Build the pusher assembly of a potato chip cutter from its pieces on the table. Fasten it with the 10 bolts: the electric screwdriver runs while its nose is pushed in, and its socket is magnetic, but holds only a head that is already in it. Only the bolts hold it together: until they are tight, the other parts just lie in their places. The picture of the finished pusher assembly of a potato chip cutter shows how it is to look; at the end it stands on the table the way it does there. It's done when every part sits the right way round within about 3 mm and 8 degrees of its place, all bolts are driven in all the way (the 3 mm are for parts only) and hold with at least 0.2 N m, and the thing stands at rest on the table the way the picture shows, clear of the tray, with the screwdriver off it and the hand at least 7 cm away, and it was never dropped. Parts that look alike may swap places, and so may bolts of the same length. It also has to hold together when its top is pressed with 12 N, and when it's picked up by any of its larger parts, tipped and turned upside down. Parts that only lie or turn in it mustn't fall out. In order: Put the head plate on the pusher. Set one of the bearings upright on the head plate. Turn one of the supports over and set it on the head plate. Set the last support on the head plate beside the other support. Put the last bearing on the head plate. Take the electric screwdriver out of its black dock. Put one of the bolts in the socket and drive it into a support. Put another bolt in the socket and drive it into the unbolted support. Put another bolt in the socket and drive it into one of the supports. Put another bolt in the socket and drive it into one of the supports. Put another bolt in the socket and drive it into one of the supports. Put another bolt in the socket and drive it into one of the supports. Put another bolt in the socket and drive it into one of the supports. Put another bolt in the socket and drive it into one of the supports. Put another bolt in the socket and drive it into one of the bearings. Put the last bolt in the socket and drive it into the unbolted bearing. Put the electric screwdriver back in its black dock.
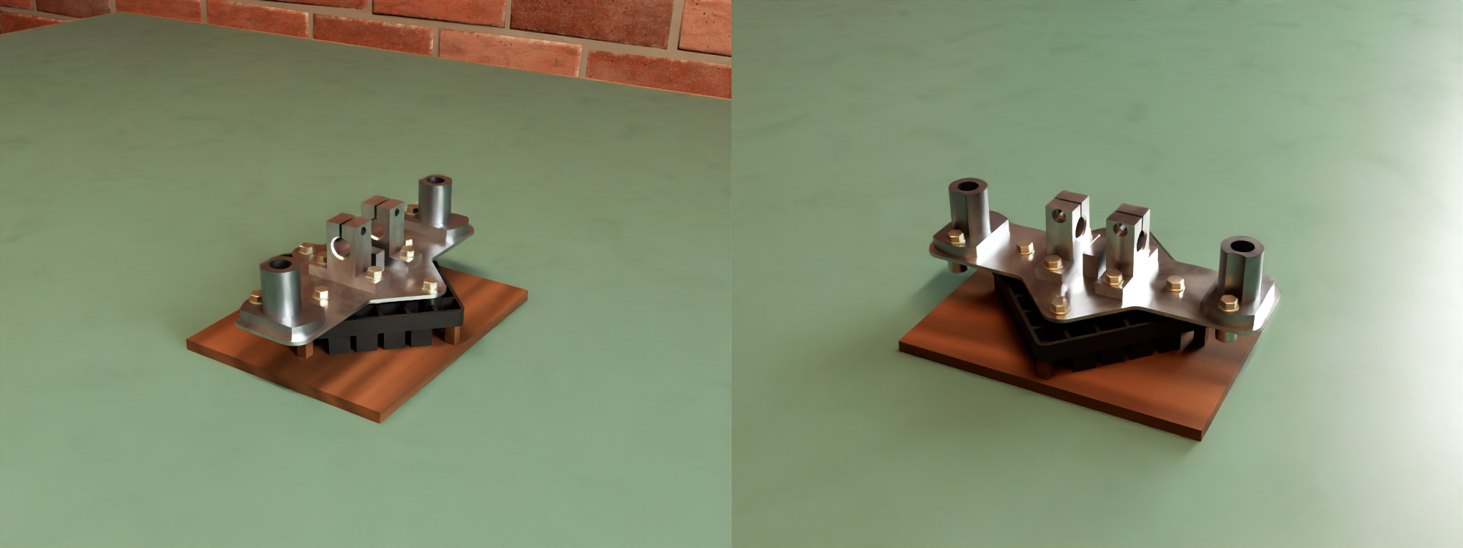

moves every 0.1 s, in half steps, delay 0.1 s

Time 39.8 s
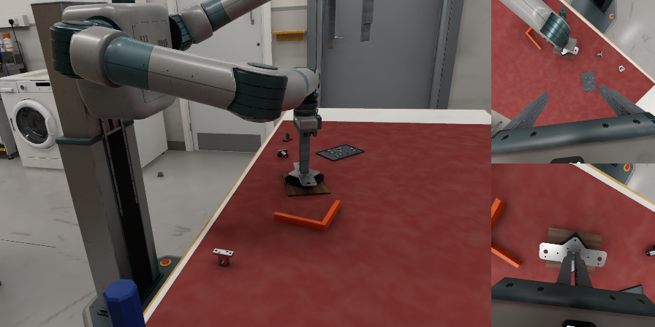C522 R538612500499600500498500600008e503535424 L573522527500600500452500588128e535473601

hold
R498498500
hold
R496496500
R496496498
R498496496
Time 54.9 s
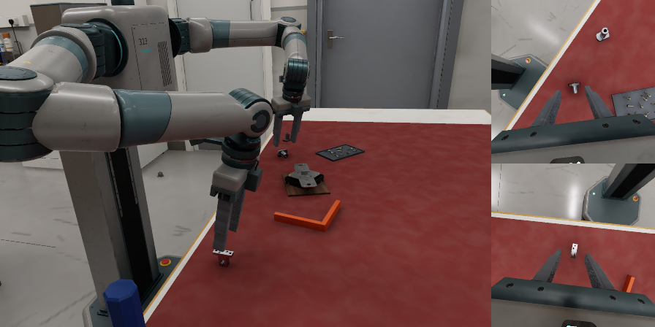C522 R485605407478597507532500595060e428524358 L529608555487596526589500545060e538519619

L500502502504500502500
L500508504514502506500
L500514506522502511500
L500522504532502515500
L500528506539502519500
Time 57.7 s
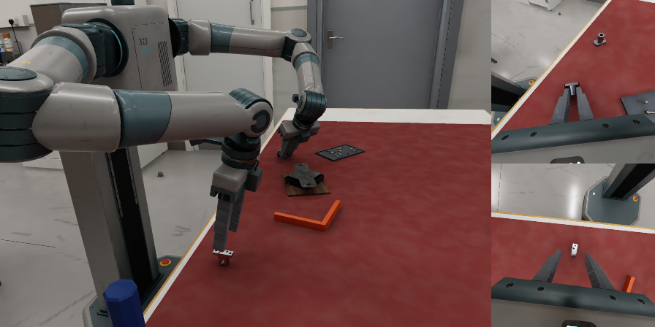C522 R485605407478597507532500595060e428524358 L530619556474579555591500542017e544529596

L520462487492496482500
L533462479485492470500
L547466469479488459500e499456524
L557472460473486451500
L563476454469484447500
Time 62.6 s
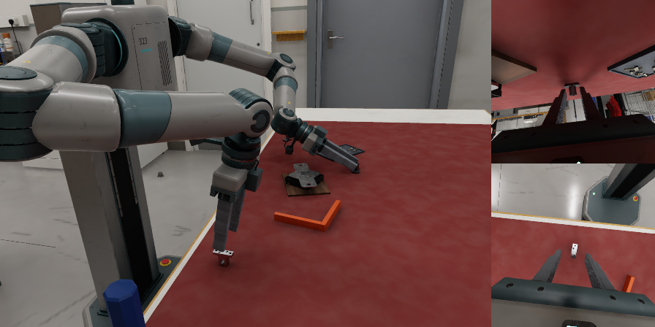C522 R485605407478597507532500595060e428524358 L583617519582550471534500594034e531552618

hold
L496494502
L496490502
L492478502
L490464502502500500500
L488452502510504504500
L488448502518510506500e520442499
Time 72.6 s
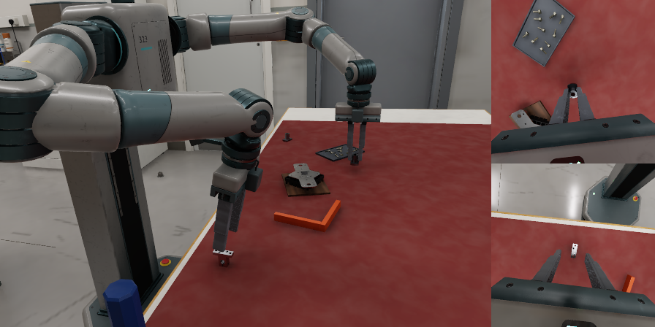C522 R485605407478597507532500595060e428524358 L580609518500600500597500476018e545510590

L456440501500446500500
L452442501500440500500
L450448503500440502500
L450454503500438502500e494462510
L450466503500438502500
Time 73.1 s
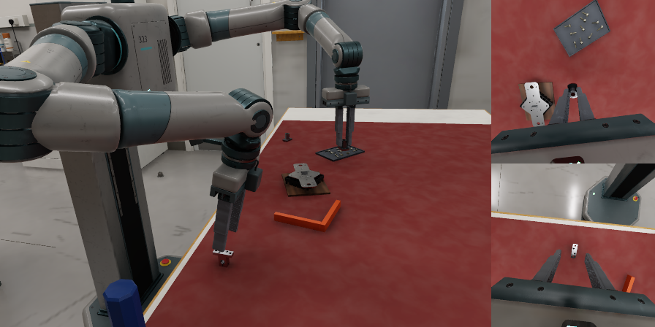C522 R485605407478597507532500595060e428524358 L570597518500600500598500521018e544500594

L448478501500438502500
L448488501500438502500
L450494499500438500500e498486500
L450496501500438500500
L450500501500438500500
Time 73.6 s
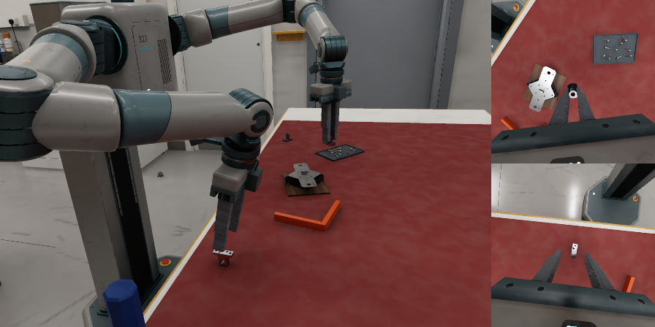C522 R485605407478597507532500595060e428524358 L558594518500600500576500565018e543495596

L450504501500438502500e498492496
L450508501500438502500
L450512499500438502500
L450518501500438500500
L450522501500438500500
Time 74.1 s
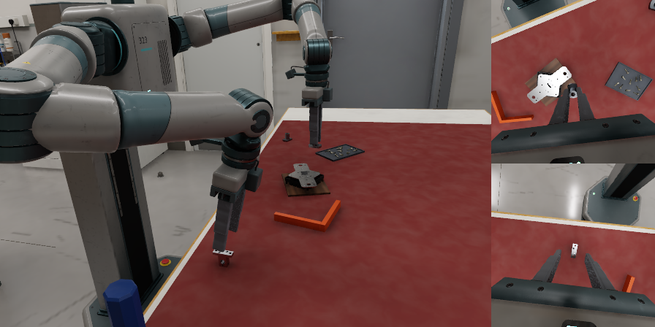C522 R485605407478597507532500595060e428524358 L547597518500600501536499593018e543494595

L452524501500440500500e504506488
L458528501500448502500
L466534503500460500500
L476540503500474500500
L486540502500486500500
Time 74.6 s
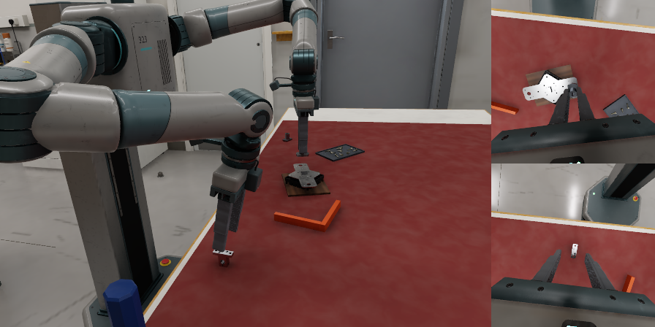C522 R485606407478597507532500595060e428524358 L539604518500600501500499600018e544497592

L494532502
L498520502498498500500
L498510502
hold
hold
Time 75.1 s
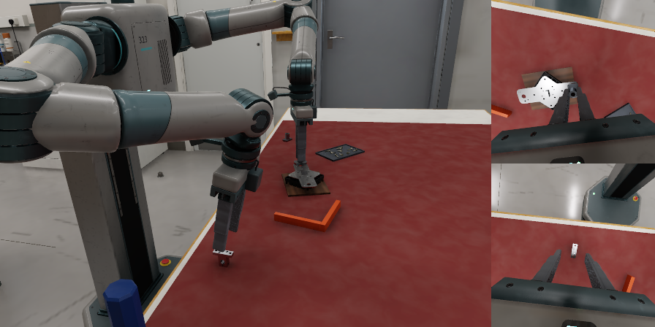C522 R485605407478597507532500595060e428524358 L538609518499600500497500600018e544500592

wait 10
L500500502500498500500
L500502504
hold
L498502502
L498502502
L498502502
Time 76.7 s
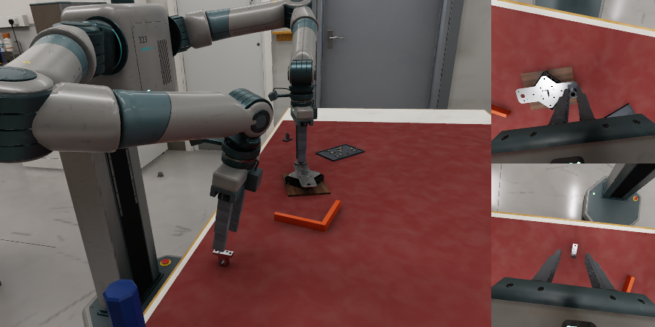C522 R485605407478597507532500595060e428524358 L538610518499600500496500600018e544501592

L498502502
hold
hold
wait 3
L498500500
hold
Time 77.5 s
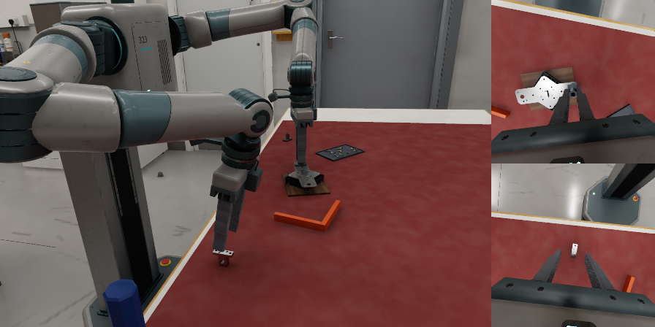C522 R485605407478597507532500595060e428524358 L538611518499600500497500600018e544501592

L498500502
hold
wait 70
R498498502500500500472
R498498502500500502500
R498500502502500504500
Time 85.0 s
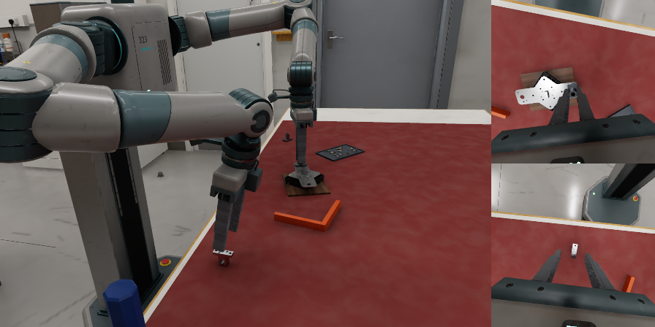C522 R485605407478597508532500595044e428524358 L538611518499600500497500600018e544501592

R496508504504502514500
R494518506509502526500
R492528508511502534500
R494536508513502536500 L500500502
R494538506511502528500
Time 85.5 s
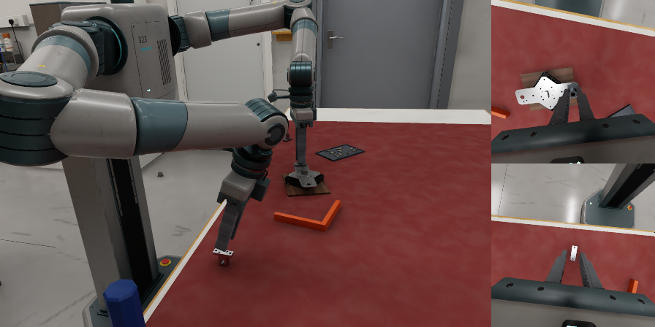C522 R484609407463592513533500594032e437528361 L538611518499600500497500600018e544501592

R494536504506502518500
R494526502
R498516502
R500506502
hold
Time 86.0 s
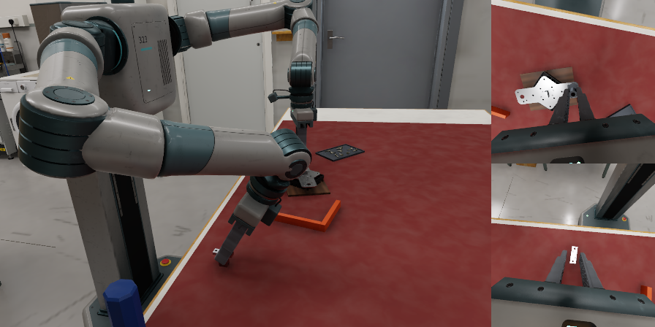C522 R483616408453586518535500594032e441532363 L538611518499600500497500600018e544501592

hold
R498498502500500500468
hold
hold
hold
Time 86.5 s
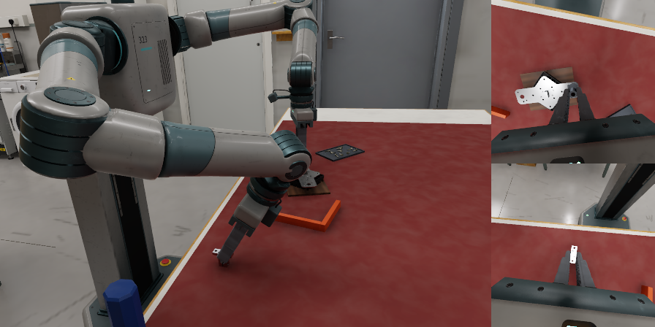C522 R483616408453586518535500594014e441532363 L538611518499600500497500600018e544501592

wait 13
L498500502500500500514
L498500502500500500507
hold
R498494502 L498496502
R498490502 L498492502
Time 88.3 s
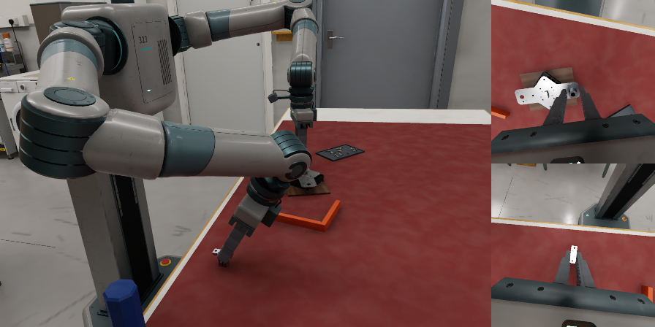C522 R483616408453586518534500594014e441532363 L538611518499600500497499600032e544502592

R500478502 L498482502
R502464504502498498500 L498472502e498478500
R510444512510492492500 L500458504500496498500
R519428520520486487500 L500450508500492498500
R527418529531480479500 L502446518500482500500
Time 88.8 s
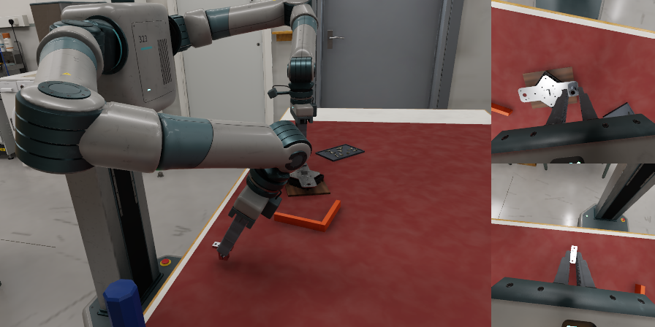C522 R484609409455587519532495595014e439528362 L538606518500600501495499600025e544496593

R537412537539476473500 L507446528500468500500
R543410541541472467500 L511454542500454500500
R545410543543472465500 L513462550500444500500
R545414543543470463500 L514476556500438500500e483484552
R547418543543470459500e488488494 L514486556500436500500
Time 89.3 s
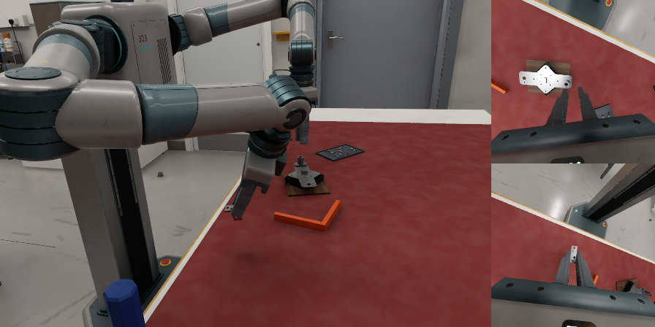C522 R493590417470587538507462592014e434524360 L541595526500600500465500594025e540491604

R547434545541470457500 L513488548498438500500
R547452545541470453500 L513480536496442502500
R549472547541472451500 L508462510490452504500e487486536
R549484547539472447500 L501442480484462508535
R549490545536474443500 L497420450476470509500
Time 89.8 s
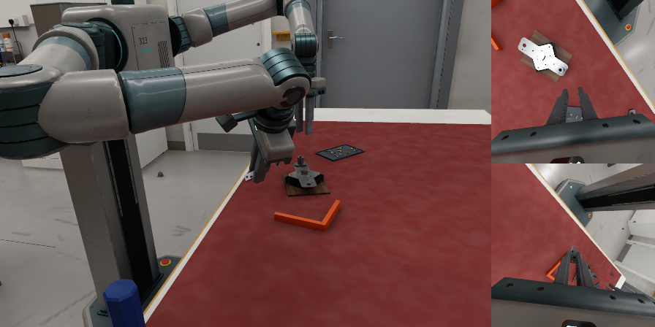C522 R505578426488579560469440573014e431525359 L543590533498600496428502569025e537488614

R549494545534474441500 L494410430472476511500
R549492545534476439500 L494416418466478513500
R549488547532476439500 L493430408464478517500e500504500
R549484545530480437500 L493452398461476519500
R549480545528482435500 L493466392459476521500
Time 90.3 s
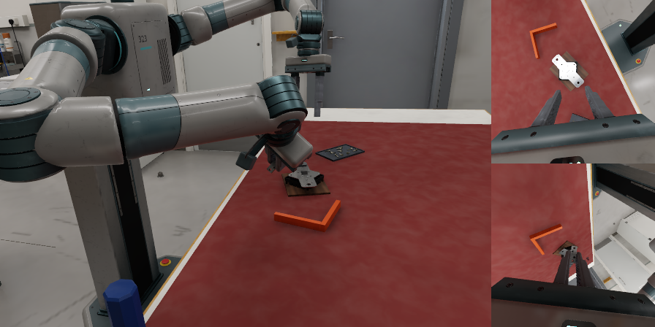C522 R516576436507561579429447547014e430534360 L542573516491596472415508552060e536486615

R549478545526484435500 L491470390459476523500
R547478545526486433500 L491462390459476525500e516544484
R547480545524488435500 L491456394461478525500
R545482547520492439500 L491456398463480523500
R542488557515496454500 L487474408471486519500
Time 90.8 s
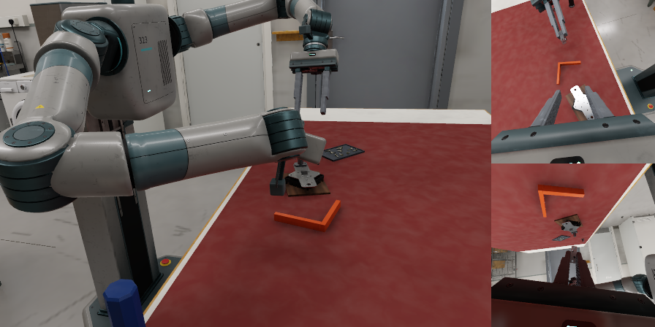C522 R528572446522537591406483530014e431547364 L541565491483580443406504533060e539495611

R536498569511498468500 L484500416478490515500
R528508571508500482500 L482524430e519528447
R520512567504500490500e535526523 L482536444
R511510550 L487532462
R505504532 L491520480
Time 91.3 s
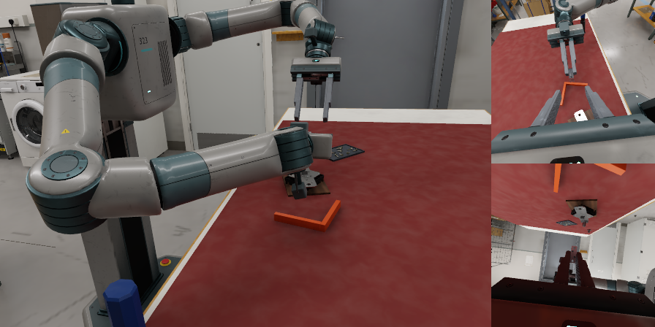C522 R535573460526525593404500527014e437555369 L538567474480571433404499528060e543500601

R500502516 L494510492
L498502500
hold
hold
L498498502
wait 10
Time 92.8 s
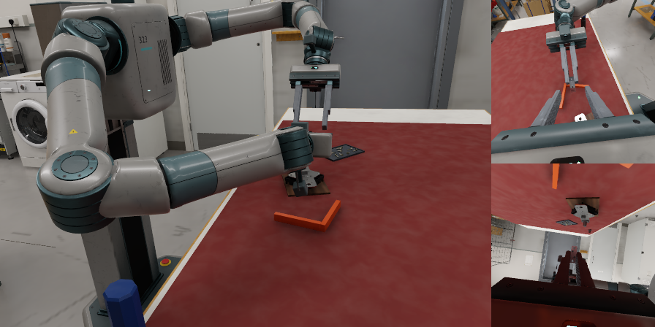C522 R535574463527525593404500528014e438555369 L538569472480571433404500528060e543500599

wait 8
L498498502498500500474
L498498502496500502500
L498500502488500504500
L496504500476500507500
L496506498462500511500
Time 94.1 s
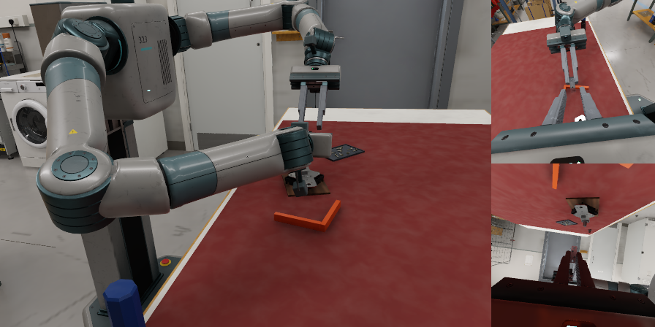C522 R535574463527525593404500528014e438555369 L537570471479566428404499528034e543506603

L496508498454500513500e484638558
L498508498450500513500
L498508494450500513500
L496508488454500511500
R498498502 L496508482466498509500
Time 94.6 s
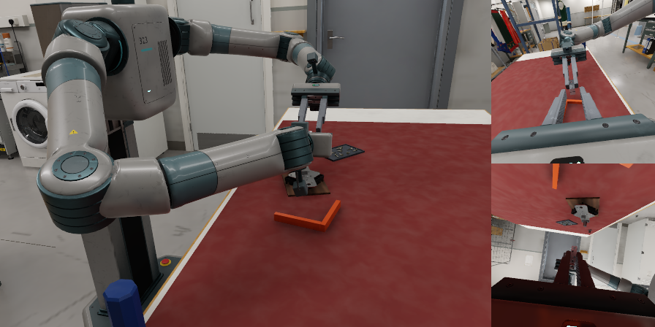C522 R535574463527525593404500528014e438556369 L537572470473535410404500529034e537539613

L493508478480498505500
L493504480490498502500
L494502486
hold
L496500498500500500466
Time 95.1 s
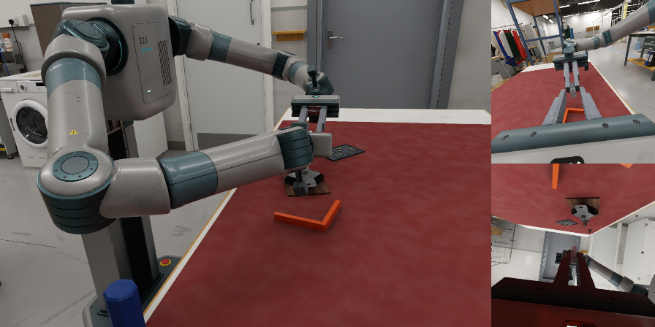C522 R535574463527525593404500528014e438556369 L536573466473526407404500528034e535549611

hold
hold
hold
hold
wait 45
R498498502500500500514
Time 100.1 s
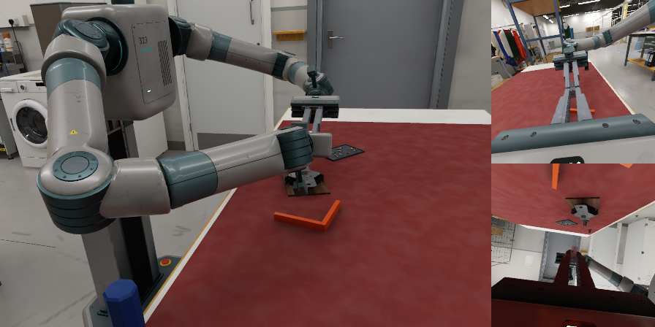C522 R535574463527525593404500528016e438556369 L536573466474526407404500527013e535549611

hold
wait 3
R498496498
R496494494
R491492478 L500496504
R487488462498500500500 L500494508
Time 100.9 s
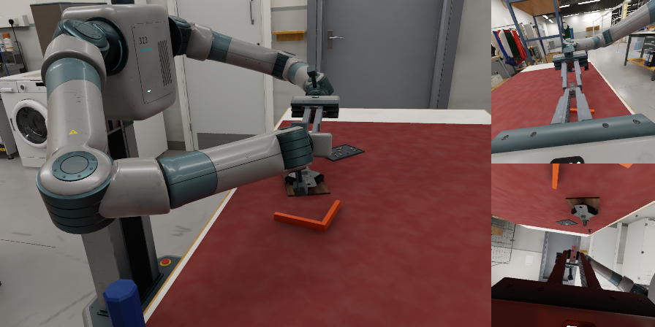C522 R535573462527525593404500528028e437555369 L536573466473526407404500528013e535549611

R482488442496500504500 L503492520502500498500
R478490429494500508500 L505492530504502494500
R474502415488502516500 L505496536510506484500
R469516405483502522532 L505498536515508472500
R469526397479504529500 L503502532523514461500e522404501
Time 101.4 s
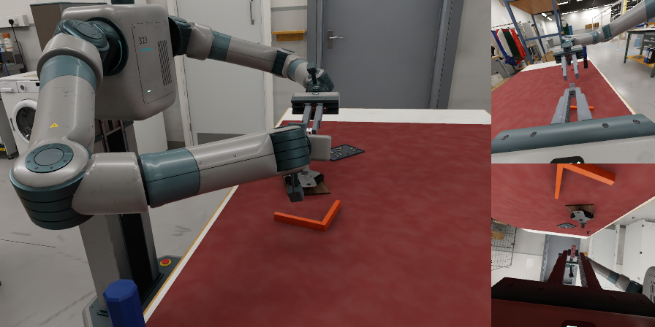C522 R531572447526532591404495529028e430548364 L537573471473531409405505529013e535543615

R469530393475506533500 L501506528531518453500
R469532391473508537500 L501510528535522451500
R469534391471510537500 L501512528537524451500
R469530391471512535500 L501510530537526453500
R467528391469512533500 L501508530537530453500
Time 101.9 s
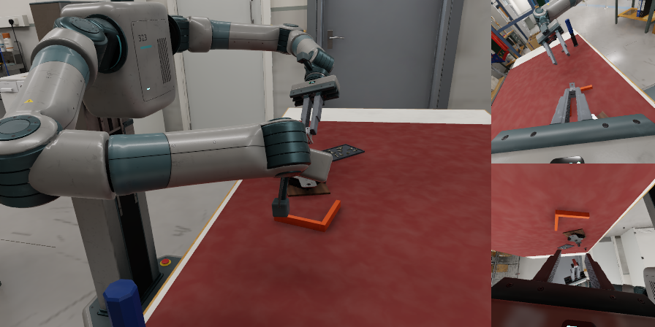C522 R524580422519554582410476537060e426537360 L538575477477560424417528548013e541518611

R467530389469512533500 L501508530537532455500
R467530389469514533500 L501508530537534457500
R467530389469514533500 L501514532539536461500
R469530389469516531500 L501520536539538465500
R469528389467516531500 L499530538539540467500
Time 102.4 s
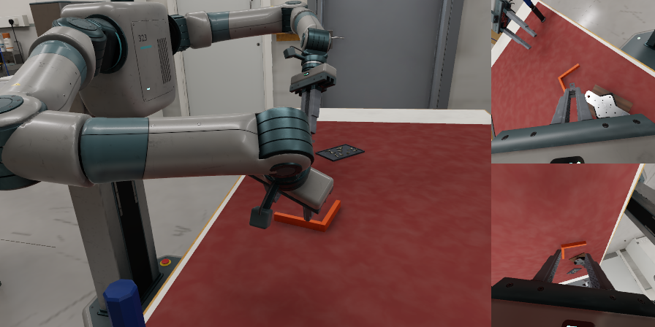C522 R517587396510575565423465553060e425531359 L538578484485585450444534575013e543502600

R467526389467518529500 L499536540539542469500
R467524389467518527500e514478498 L501540540541542473500e504464422
R465524387467518527500 L501542542543542477500
R467524387465520525500 L501544538539540479500
R467522387465520525500 L499544534536538483500
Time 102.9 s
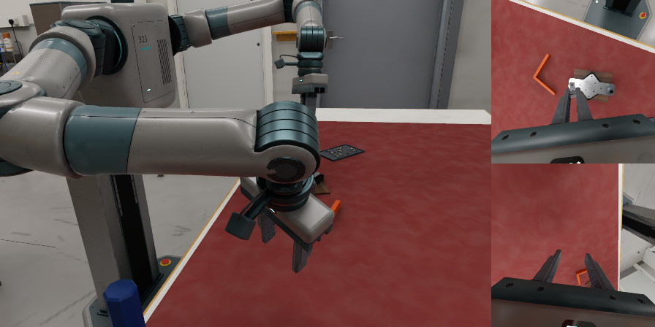C522 R510594370500590544439465571060e426527358 L539587492494598483479515597013e544495584

R467524389463520523500 L499548526528528489500
R469522387463520523500 L498552518520518493500
R469526387463520521500 L498556510510510496500
R469528389463520519500 L500558506e505532480
R469534391462520517500 L498552504
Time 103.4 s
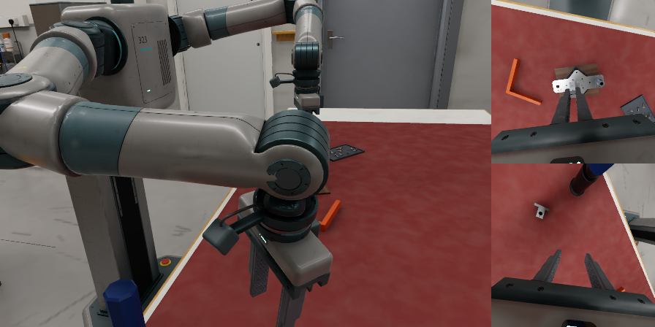C522 R503600344488597519458477588060e430526359 L539599496499600501497499600013e545499574

R469536395462520515500 L498544502
R473538407466518513500 L498530502
R478532421472514511500 L498516502
R487524446480510507500
R491512470486506504500 L498502502
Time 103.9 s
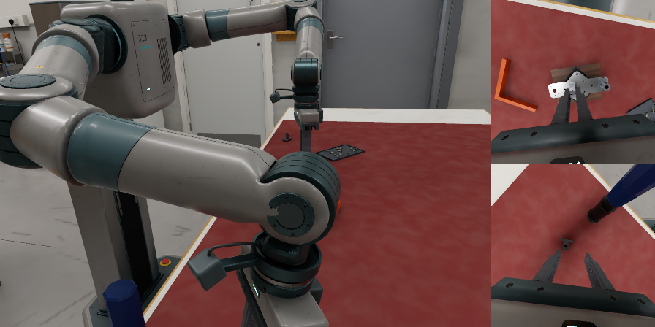C522 R497608322478598498473496596060e435527361 L539607497500600501497499600013e545503573

R496504490
hold
hold
R500498502
hold
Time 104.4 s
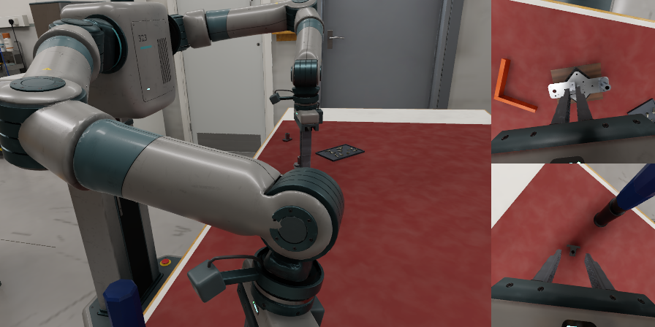C522 R496609319477597494475500597060e436528361 L539607496500600501497499600013e545503573

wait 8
L500500502
L500502504
L498504504
L498506504
hold
L500504502
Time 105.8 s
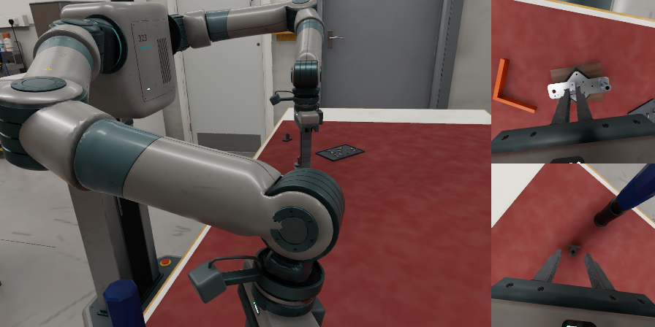C522 R496609319477597494475500597060e436528361 L539608497500600501497499600013e546504573

hold
L500502502
hold
L498500504
hold
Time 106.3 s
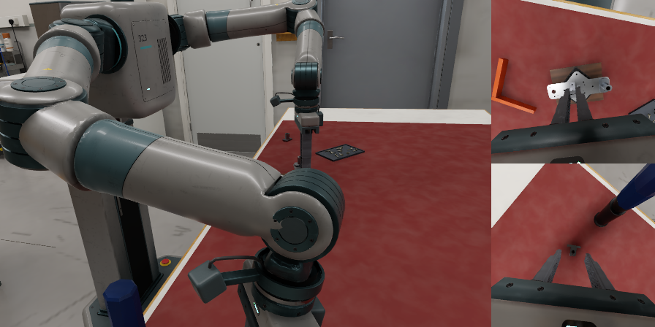C522 R496609319477597494475500597060e436528361 L539609497500600501497499600013e546504573

L496498502
hold
L498498500
hold
L500500502
hold
L498500504
hold
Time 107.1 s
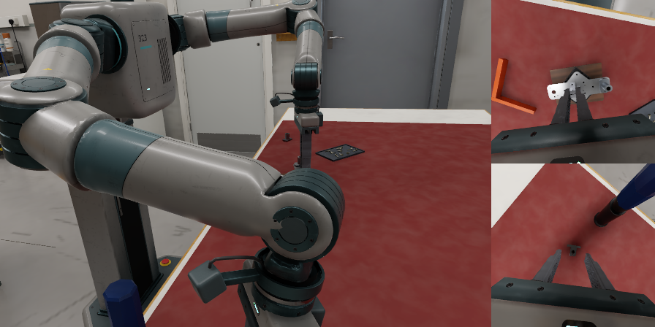C522 R496609319477597494475500597060e436528361 L539609497500600501497499600013e546504573

hold
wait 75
R498496504500500500480
R498498504500500502500
R498502502498500504500
R496512502494500516500
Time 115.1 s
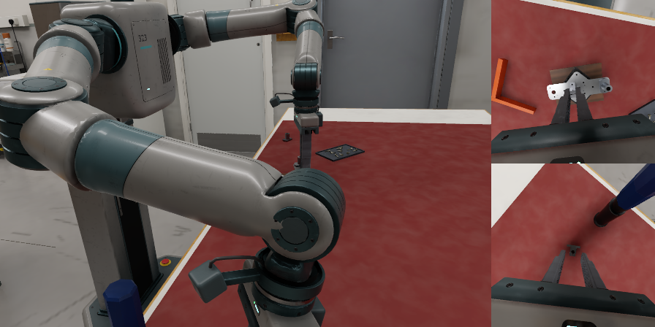C522 R496609319476597494475500597040e437528361 L539609497500600501497499600013e546504573

R492520500493500526500
R492530502491500534500
R490536500491500536500
R492538502491500528500
R492534502494500516500
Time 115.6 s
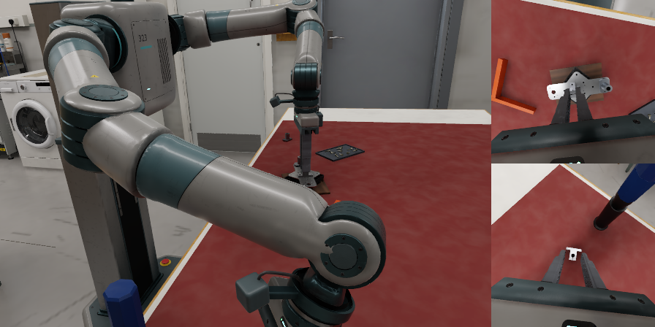C522 R495617319455588489475499597040e455534370 L539609497500600501497499600013e546504573

R494522502
R496512502498498502500
hold
hold
hold
